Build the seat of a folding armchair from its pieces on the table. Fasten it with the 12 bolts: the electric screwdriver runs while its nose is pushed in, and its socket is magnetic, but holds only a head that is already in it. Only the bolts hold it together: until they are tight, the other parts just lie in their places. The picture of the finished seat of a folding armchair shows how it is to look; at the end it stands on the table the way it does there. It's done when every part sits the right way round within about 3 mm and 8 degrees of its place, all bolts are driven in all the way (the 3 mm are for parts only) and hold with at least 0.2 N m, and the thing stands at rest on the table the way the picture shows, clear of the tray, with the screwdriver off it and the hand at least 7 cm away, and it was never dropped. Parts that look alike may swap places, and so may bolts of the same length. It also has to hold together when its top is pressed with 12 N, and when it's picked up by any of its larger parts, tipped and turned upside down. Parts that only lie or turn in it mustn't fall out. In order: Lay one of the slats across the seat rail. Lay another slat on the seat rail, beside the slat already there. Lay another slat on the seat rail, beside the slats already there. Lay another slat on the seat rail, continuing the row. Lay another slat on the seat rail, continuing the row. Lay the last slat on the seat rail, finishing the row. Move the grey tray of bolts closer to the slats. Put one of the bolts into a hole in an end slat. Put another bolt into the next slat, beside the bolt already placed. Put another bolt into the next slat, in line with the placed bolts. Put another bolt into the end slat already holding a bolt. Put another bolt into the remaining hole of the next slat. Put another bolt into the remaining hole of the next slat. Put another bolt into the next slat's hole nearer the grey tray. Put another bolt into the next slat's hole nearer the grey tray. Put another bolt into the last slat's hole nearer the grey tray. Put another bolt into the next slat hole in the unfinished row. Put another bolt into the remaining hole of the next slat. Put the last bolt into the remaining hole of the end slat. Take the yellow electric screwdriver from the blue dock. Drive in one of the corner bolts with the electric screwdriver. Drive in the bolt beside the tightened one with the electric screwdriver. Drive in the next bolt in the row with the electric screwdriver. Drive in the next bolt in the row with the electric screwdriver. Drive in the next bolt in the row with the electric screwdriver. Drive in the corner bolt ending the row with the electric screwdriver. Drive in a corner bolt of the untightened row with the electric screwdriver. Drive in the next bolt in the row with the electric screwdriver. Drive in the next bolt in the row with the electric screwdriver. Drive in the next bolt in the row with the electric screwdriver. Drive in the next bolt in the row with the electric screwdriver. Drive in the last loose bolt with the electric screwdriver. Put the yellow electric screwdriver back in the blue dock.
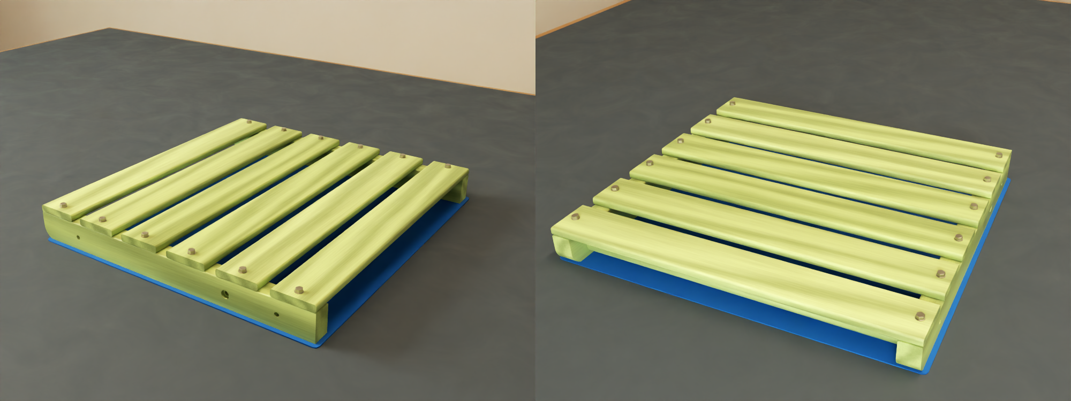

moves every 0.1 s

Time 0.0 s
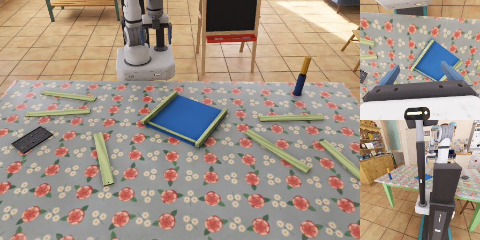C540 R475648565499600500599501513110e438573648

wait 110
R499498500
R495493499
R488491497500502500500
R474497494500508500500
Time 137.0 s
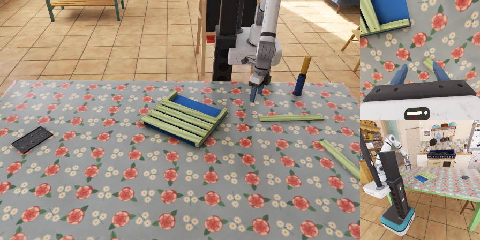C540 R588695525499600500561501579067e604569587

R527497501501468500507
R528498500500468499500
R527499500500469499500
R526499499500473500500
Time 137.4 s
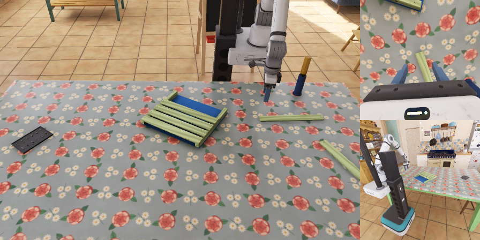C540 R599695526499600500520500598064e610567588

R522499500500478500500
R518500501500485500500
R514501501500491499500
R511502501500496499500
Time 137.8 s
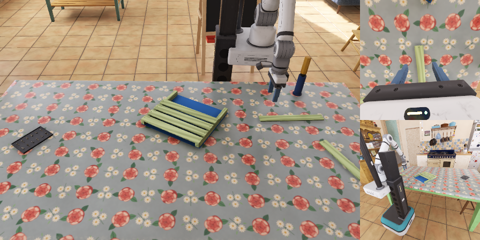C540 R607695526499600500497500600064e614567588

R508502500
R505502500
R503503500500500500500
R501503500
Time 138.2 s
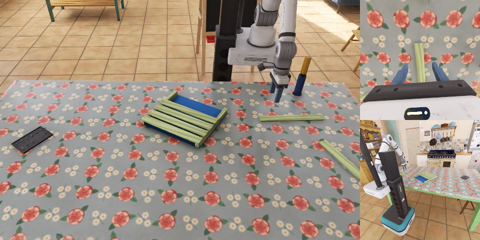C540 R609696526500600500495500600064e615567587

R501503500
R500501500
hold
hold
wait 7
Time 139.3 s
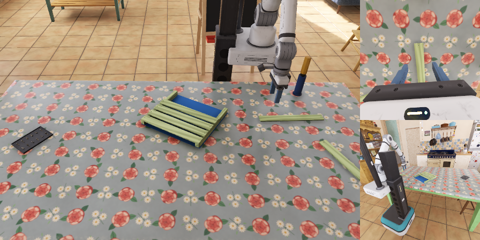C540 R609696526500600500495500600064e615568587

R502505500
R505511499500500500494
R508521499
R509529499500501500488
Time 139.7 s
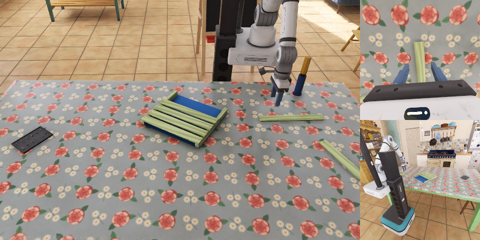C540 R612702526500600500495500600054e615570584

R507537500
R505540499
R503540499
R502536499
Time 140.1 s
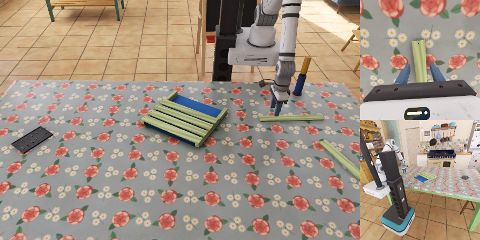C540 R614718525500600500496500600052e616579575

R502528500
R502519500
R501510500
hold
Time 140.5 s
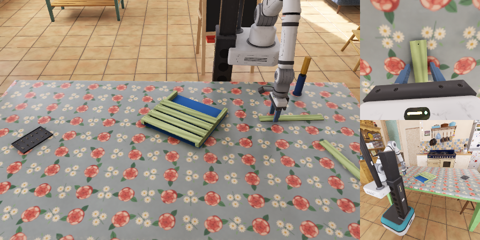C540 R614725525500600500496500600052e616585570

hold
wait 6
R499502500500501500500
R497504500
R496504500
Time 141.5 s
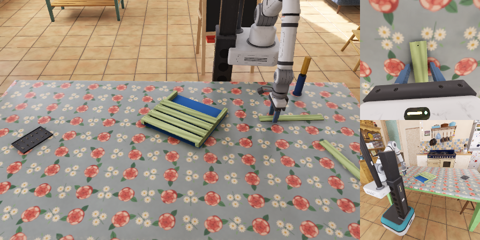C540 R613726525500600500497500600052e616585570

R498503501
R500503501
R500503500
R500503499
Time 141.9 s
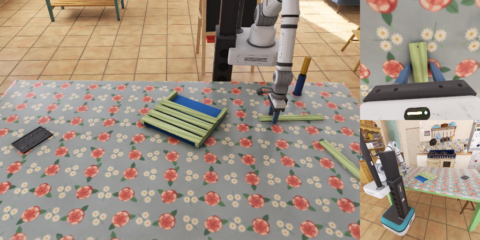C540 R613727525500600500497500600052e616586569

R500503500
R500500500
hold
hold
hold
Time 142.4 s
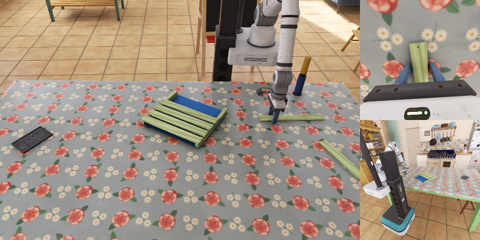C540 R613727525500600500497500600052e616586569

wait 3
R500499501
R500499501500500500472
hold
hold
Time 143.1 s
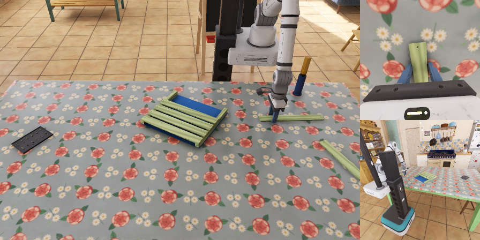C540 R613727526500600500497500600040e616586569

hold
hold
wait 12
R500494500
R498487500
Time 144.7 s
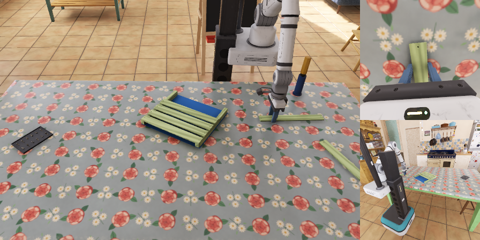C540 R613727526500600500497500600039e616586570

R489480503500501500500
R475476507500503500500
R462476510500505500500
R453479514500507500500
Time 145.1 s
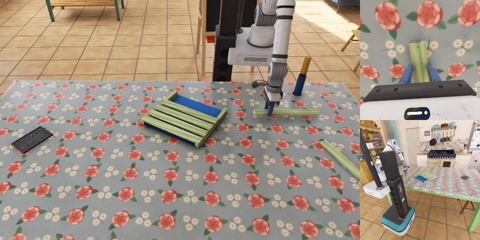C540 R604718528500600500500500600039e611579575

R449483515500507500500
R448486515500507501500
R448489514500508501500
R448492514501509501500
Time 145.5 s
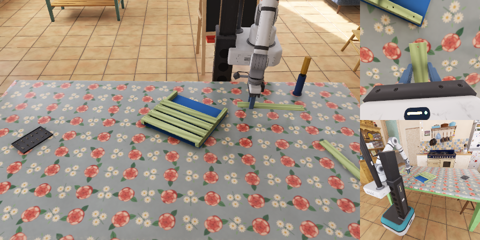C540 R583712533499600499511501599039e599575582

R447493514500509500500
R447494514500508500500
R447495515500508500500
R446496514501509501500
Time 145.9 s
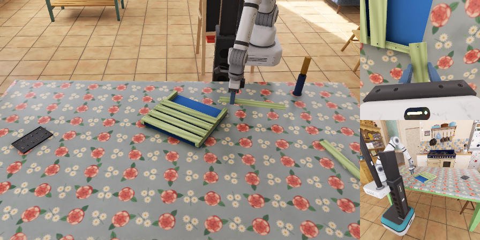C540 R562709539500600500523500597039e587575587

R447497514500509501500
R448497515500509501500
R448498516500508501500
R447498514500508500500
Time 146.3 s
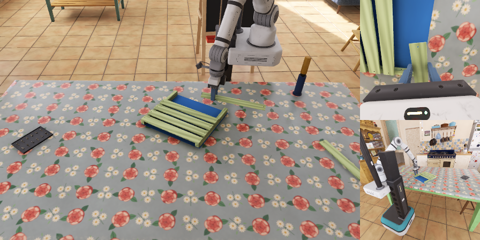C540 R540708545499600500535500594039e576577591

R447499513500508500500
R447500514500508500500
R448502514500508501500
R449504513500507501500
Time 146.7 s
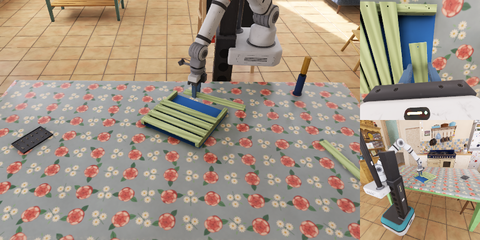C540 R518708550499600500545500589039e565582595

R455505511500506501500
R462506510500505500500
R472507509
R479507506500502501500
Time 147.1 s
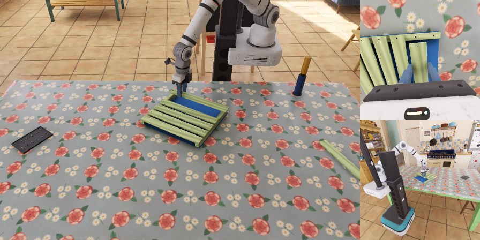C540 R502711554499600501551500586039e556589597

R487507503
R492507502500501500500
R496507502
R498505501
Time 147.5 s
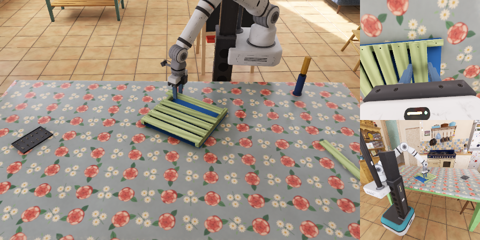C540 R498714556499600501552500585039e553592597

R499503499
R500503499
R500503500
R500503500
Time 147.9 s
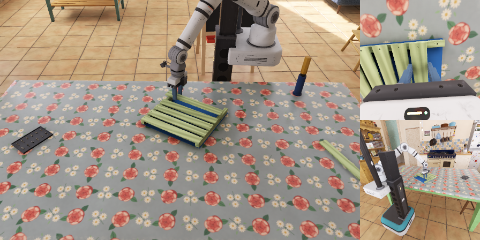C540 R498715555499600501552500585039e553593597

hold
hold
hold
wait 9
R501502500
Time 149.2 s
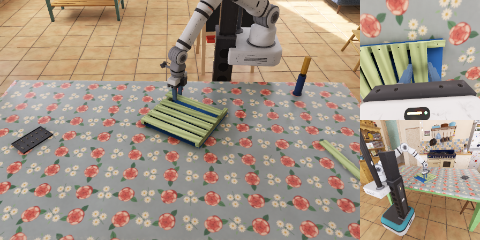C540 R498716555499600501552500585039e552593597

R501504499
R501506499
R500505499
R500504500
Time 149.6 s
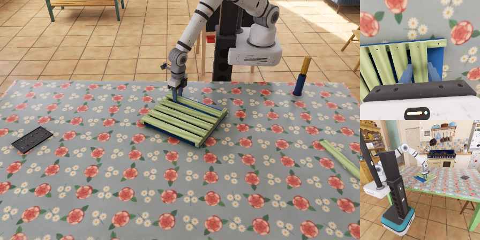C540 R498718555499600501552500585039e552595596

R500503500
R501503501
R501503501
R501503501
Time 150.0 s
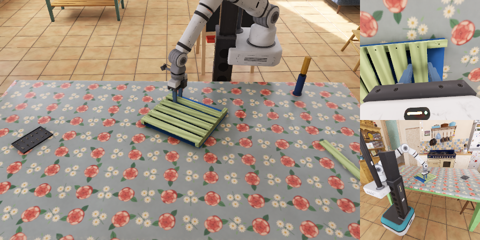C540 R498719555499600500553500585039e551595596

R500502500
R500502500501500501500
R500503500
R500504500
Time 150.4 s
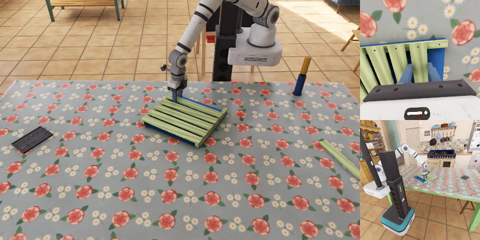C540 R498720555499600501553500585039e551596596

R501499500500500500500
hold
hold
hold
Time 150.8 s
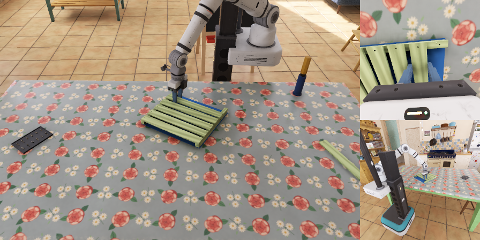C540 R498720555498600501553500585039e551596596

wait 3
R500501500
R501501501
R501501501500499500500
hold
R502501500
R501501499
R501502499500501500500
R500502499
R500502500
hold
R501502500500500500500
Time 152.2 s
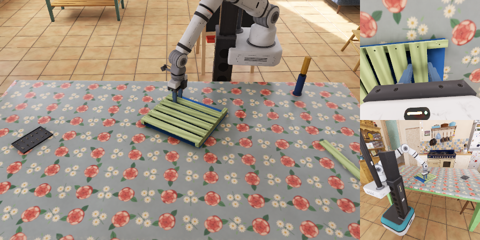C540 R498720555498600501553500585039e551596596

hold
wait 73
R501502499500500500515
hold
hold
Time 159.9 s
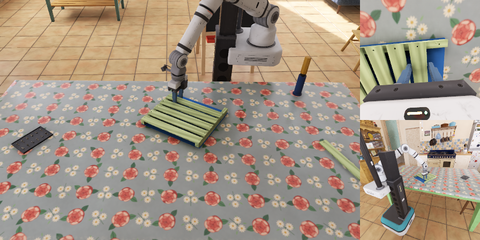C540 R499720556498600501553500585049e551596596

R502499497500500500496
R504498491
R509497489
R513495489
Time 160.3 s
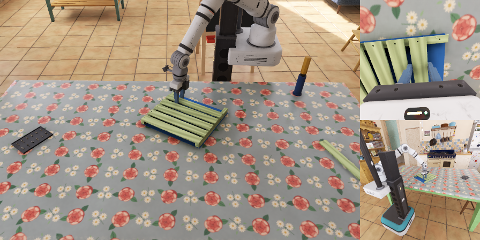C540 R501720553498600501553500585041e553595595

R512494493
R510493494
R508490495
R505485497
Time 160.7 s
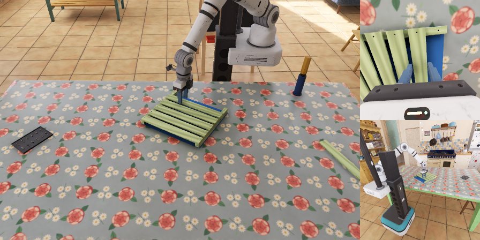C540 R505716551498600501553500585041e556593594

R502478499
R500474500
R500475500
R500481500
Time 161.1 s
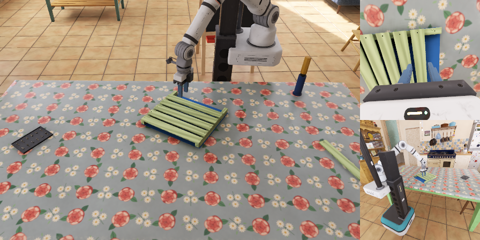C540 R505707551498600501553500585041e559587596

R500490500
hold
hold
R500500500
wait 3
B501500500
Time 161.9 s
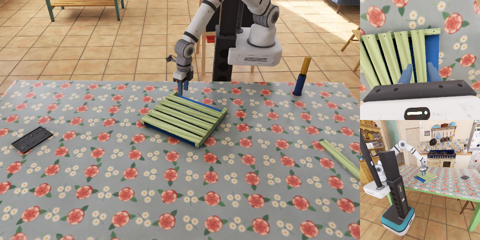C540 R505705551498600501553500585041e559586597

B503500500
B505500500
B506500500
B506500500
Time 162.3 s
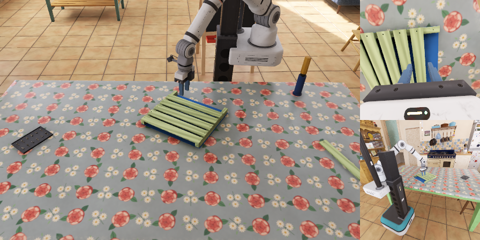C540 R507705551498600501553500585041e561586597

B507500500
B509500500
B510500500
B510500500
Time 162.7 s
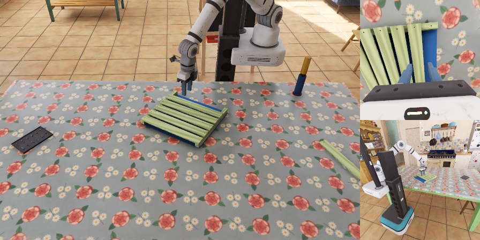C540 R510705550498600501553500585041e564586596

B511500500
B511500500
B511500500
B511500500
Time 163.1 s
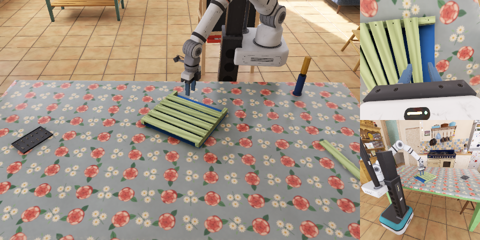C540 R514705550498600501553500585041e569586596

B512500500
B511500500
B510500500
B510500500
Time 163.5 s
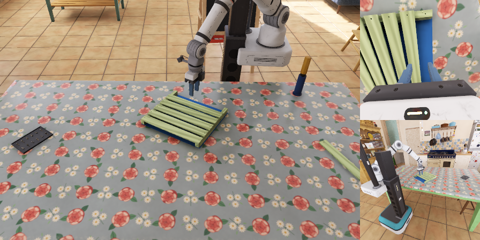C540 R519705550498600501553500585041e573586595

B509500500
B508500500
B507500500
B506500500
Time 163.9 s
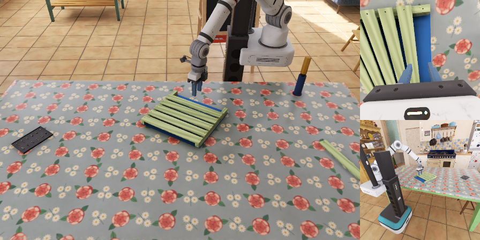C540 R522705549498600501553500585041e576586595

B505500500
B504500500
hold
hold
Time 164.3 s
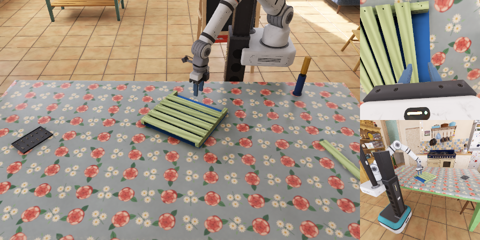C540 R524705549498600501553500585041e578586595

hold
hold
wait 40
R501499500
R503494498
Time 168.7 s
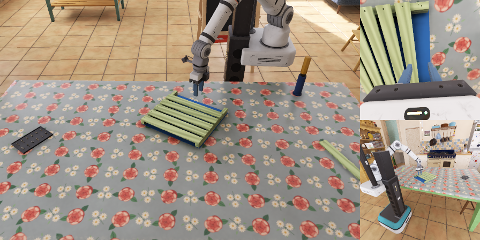C540 R524705549498600501553500585041e578586595

R507488496
R519485490500502500500
R533485483500503500500
R544487476500505500500
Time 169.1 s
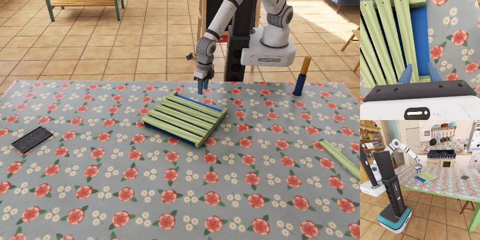C540 R531700545498600501555500584041e583581594

R548489474500505500505
R549492474500506500500
R548493474500506499500
R548495474500507499500
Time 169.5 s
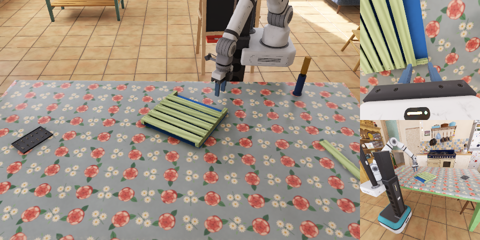C540 R550696535498600501561500579041e594577590

R548496473500507499510
R548497473500507500500
R548497473500507500506
R547497473499507500500
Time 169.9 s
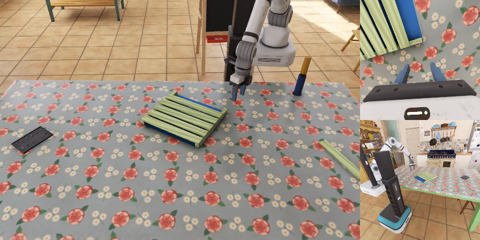C540 R570695524498600501569500572055e605575585

R547497474499507499504
R547498474500507499500
R547498475500507499503
R548498474500507500500
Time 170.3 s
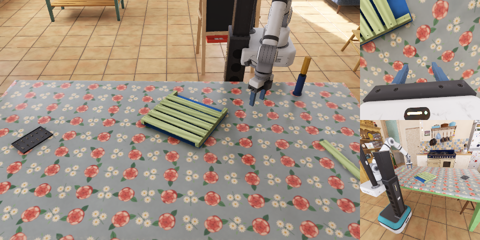C540 R589694514499600501576500565062e614576581

R549497473499508500500
R549497472499508499500
R548498472500507499500
R547499472500507499500
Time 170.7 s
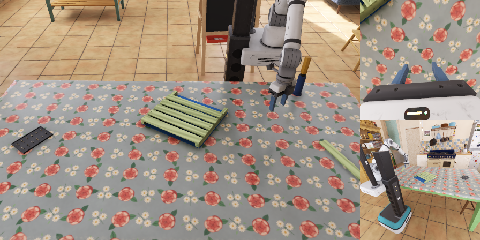C540 R609693503499600501583501556062e624578576

R548500472500507500505
R548499474499507500500
R548499475499507500500
R547500476500507499497
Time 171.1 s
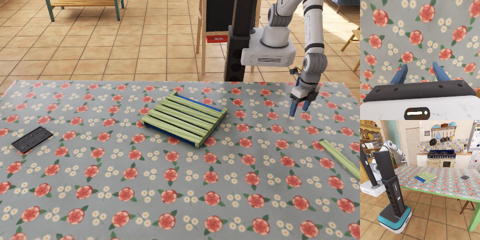C540 R629693493499600500588501548067e634583570

R546502475500506499500
R546502475500506500500
R546501475499506500500
R542502478499505500500
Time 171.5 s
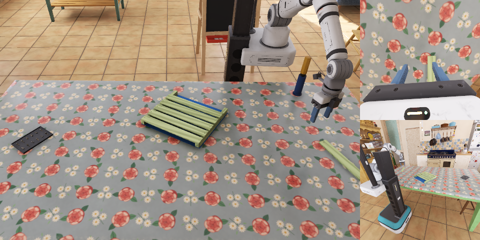C540 R648693483499600500592501540064e644591564

R535503481500503499500
R526502486500502499500
R519502489
R513501491499502500500
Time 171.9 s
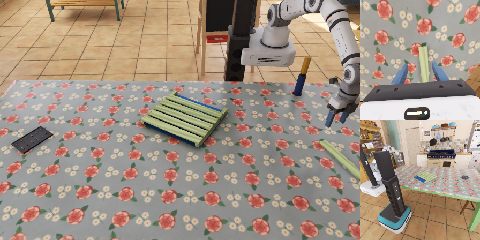C540 R659694477499600500593501537064e649598561

R510502493
R508501495
R506501496
R504502498
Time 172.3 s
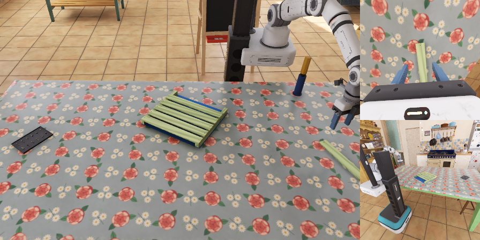C540 R663695474499600500594501535064e651601560

R503503498
R502502499
R501502499
R500501500
